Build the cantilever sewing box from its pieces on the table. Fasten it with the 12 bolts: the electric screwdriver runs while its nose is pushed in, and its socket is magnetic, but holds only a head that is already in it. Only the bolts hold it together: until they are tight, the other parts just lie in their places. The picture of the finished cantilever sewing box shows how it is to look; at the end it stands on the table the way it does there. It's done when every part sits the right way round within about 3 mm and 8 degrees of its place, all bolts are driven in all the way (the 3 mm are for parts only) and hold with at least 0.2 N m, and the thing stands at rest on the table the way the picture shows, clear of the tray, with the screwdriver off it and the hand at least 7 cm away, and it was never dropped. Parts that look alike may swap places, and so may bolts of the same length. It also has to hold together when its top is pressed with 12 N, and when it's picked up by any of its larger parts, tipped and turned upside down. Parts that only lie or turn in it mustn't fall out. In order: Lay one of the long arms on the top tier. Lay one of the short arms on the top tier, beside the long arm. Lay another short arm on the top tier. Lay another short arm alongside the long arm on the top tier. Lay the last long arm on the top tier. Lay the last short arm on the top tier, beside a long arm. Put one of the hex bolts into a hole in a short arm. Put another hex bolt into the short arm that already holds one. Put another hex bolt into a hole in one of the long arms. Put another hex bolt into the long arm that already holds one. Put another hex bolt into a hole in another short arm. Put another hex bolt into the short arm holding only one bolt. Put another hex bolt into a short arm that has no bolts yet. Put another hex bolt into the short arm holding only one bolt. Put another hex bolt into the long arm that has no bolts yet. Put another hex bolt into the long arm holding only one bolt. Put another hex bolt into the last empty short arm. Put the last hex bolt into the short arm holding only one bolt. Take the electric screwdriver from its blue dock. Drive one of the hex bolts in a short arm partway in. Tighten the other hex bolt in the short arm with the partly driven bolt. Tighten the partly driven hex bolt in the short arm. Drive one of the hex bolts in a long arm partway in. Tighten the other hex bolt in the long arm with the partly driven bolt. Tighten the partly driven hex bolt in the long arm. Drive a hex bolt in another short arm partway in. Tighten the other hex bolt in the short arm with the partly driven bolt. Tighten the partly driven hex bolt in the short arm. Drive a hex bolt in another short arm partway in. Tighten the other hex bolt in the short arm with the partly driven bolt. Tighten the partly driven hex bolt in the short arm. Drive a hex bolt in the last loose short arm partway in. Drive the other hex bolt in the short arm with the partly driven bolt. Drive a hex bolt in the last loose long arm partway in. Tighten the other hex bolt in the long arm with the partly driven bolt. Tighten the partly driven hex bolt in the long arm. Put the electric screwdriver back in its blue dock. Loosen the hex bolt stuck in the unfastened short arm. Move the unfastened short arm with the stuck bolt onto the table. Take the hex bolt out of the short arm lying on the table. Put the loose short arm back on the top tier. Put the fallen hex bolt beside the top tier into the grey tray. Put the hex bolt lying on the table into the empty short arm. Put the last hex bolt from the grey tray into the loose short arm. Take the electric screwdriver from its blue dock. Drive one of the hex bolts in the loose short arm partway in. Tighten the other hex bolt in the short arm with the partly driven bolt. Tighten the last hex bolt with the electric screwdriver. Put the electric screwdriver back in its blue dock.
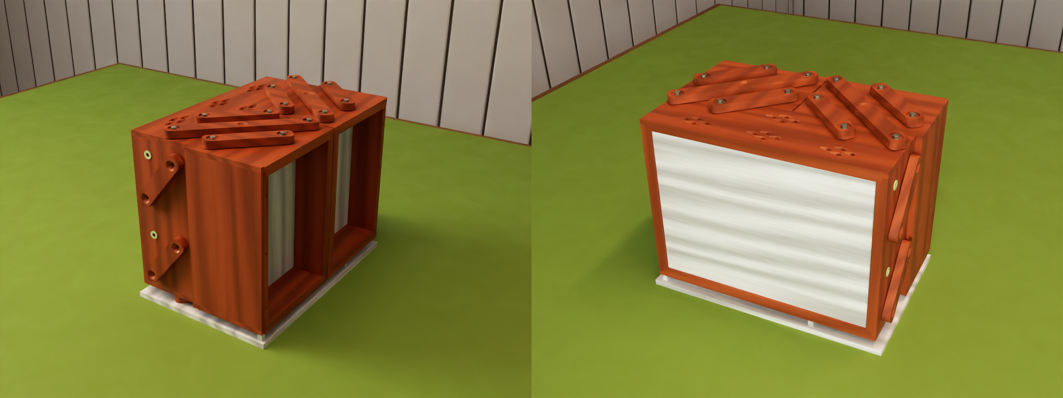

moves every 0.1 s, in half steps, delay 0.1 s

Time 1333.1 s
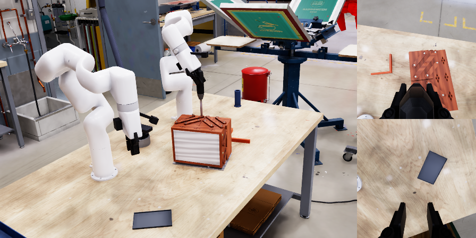C523 R446658557500600499544499410034e369591631 L514633671548585476455500411032e485592793

hold
L502506500
L500500498
L500496498
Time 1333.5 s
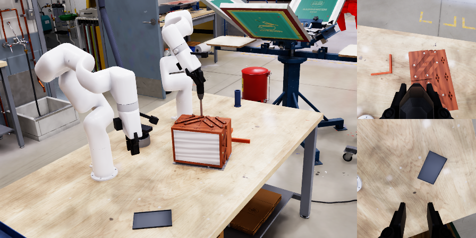C523 R446658557500600499544499410034e369591631 L514633671548584475454500411032e485592793

L500496498
L502496498
hold
hold
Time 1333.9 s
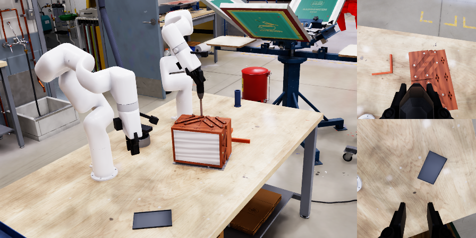C523 R446658557500600499544499410034e369591631 L514632671548585476454501411032e485592792

hold
hold
hold
hold
